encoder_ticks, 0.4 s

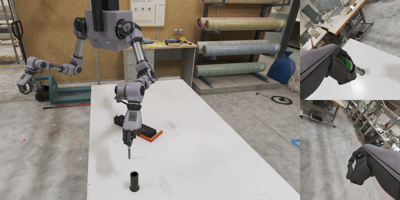R joints 5 13 111 12 -79 5, 500 -330 208, 0 1 -100, 100 0 0, 0, tips 16 41 108, 21 50 109, 5 44 70, -11 40 62, -27 38 56. L joints 26 37 75 26 -72 16, 562 580 247, -7 -4 -100, -91 -42 8, 28, tips 15 -25 124, 22 -68 125, 5 -68 125, -12 -43 56, -28 -40 50. Torso joints 563. Base. Camera 1167 1052 831, -76 -46 -45, -53 85 2
2106,2200,3310,2181,1154,2105,0,16,41,108,21,50,109,5,44,70,-11,40,62,-27,38,56,2341,2470,2903,2339,1228,2229,28,15,-25,124,22,-68,125,5,-68,125,-12,-43,56,-28,-40,50,563,0,0,2048

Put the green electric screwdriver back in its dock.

2103,2205,3312,2184,1155,2107,0,16,42,107,21,49,108,5,44,70,-12,40,62,-27,38,56,2337,2470,2909,2339,1226,2233,13,20,-60,110,21,-48,118,4,-50,117,-12,-43,56,-27,-40,51,563,39,44,2052
